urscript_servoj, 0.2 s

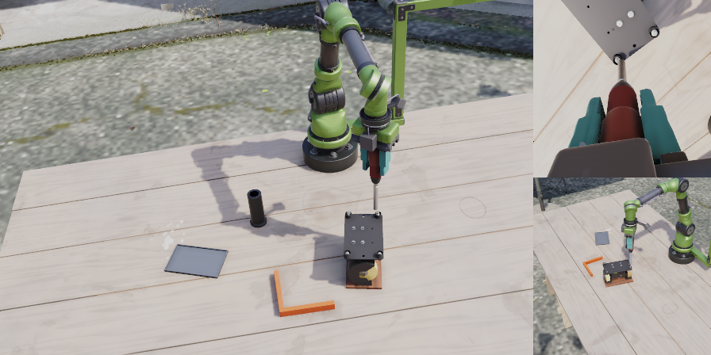R joints -8 11 -2 90 -28 94 18, 394 42 263, 0 1 -100, -65 -76 -1, 35. Camera 1516 -245 1210, -77 2 -64, 11 99 -11
servoj([-0.1328, 0.1908, -0.0338, 1.5782, -0.4821, 1.6383, 0.3117])
rq_move(161)

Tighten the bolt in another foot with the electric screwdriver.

servoj([-0.1230, 0.1772, -0.0381, 1.5838, -0.4863, 1.6484, 0.2851])
rq_move(255)
